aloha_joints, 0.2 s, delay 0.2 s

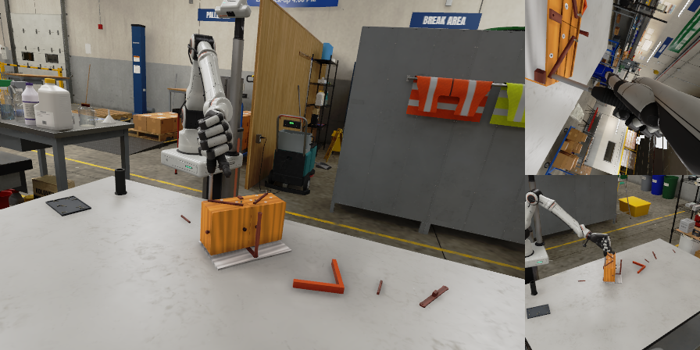R joints -56 21 107 49 -35 -98, 590 548 297, 94 -3 -33, 5 100 5, 0, tips 91 137 113, 31 54 101, 7 51 78, -17 53 69, -42 61 68. Torso joints 478. Base. Camera 1132 1136 503, -80 -52 -30, -56 82 10
[-0.971, 0.370, 1.871, 0.857, -0.611, -1.713, 0.00, 0.091, 0.137, 0.113, 0.031, 0.054, 0.101, 0.007, 0.051, 0.078, -0.017, 0.053, 0.069, -0.042, 0.061, 0.068, 0.478, 0.000, 0.000, 0.000]

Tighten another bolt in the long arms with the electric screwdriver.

[-0.981, 0.363, 1.881, 0.871, -0.639, -1.721, 0.00, 0.091, 0.136, 0.113, 0.032, 0.056, 0.096, 0.008, 0.054, 0.078, -0.017, 0.055, 0.067, -0.042, 0.061, 0.068, 0.478, 0.000, 0.000, 0.000]
